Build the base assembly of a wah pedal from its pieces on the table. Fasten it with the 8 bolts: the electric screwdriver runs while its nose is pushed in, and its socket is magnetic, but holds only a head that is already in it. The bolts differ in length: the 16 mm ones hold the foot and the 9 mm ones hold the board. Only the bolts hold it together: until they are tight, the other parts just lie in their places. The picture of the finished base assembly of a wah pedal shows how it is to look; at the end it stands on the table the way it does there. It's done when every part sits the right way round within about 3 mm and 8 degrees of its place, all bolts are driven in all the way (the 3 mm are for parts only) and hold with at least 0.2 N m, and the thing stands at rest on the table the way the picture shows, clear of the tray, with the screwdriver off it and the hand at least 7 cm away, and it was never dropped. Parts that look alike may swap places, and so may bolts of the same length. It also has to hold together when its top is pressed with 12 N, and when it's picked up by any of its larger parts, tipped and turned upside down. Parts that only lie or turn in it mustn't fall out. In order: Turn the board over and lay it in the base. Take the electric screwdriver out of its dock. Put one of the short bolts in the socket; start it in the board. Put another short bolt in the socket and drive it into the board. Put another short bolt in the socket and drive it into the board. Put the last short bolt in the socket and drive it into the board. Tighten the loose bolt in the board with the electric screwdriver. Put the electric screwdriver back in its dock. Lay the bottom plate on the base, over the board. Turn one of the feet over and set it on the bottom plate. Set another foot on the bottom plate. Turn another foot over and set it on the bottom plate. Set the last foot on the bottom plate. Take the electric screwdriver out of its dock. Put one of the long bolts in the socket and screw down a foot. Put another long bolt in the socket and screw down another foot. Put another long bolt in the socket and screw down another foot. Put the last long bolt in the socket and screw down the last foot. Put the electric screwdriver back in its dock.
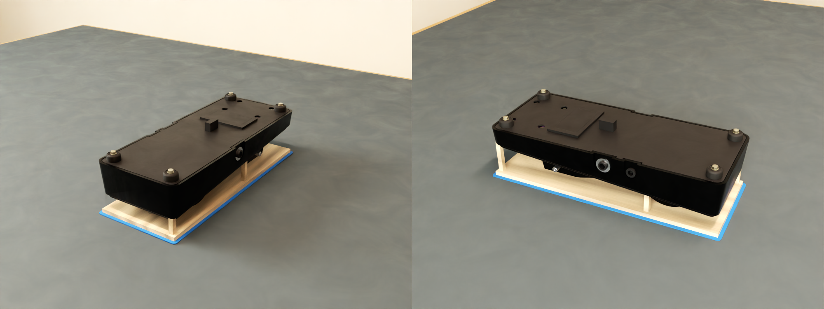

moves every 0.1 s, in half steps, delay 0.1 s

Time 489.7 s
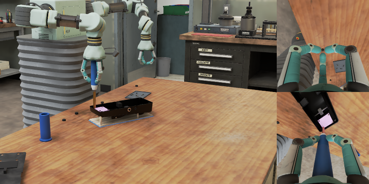C515 R454594665498600501450500413023t500482645i517508646m482511646e384528667 L512612841500600500599500486012t500514633i512493633m488493633e497527905

R496478502
R496474502
R498464502
R498458504
R498462504
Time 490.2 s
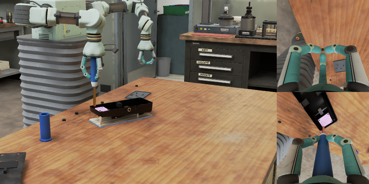C515 R453589665498600501450500413023t500482645i517508646m482511646e383526667 L512612841500600500599500486012t500514633i512493633m488493633e497526905

R498472502
hold
hold
hold
Rm533480476
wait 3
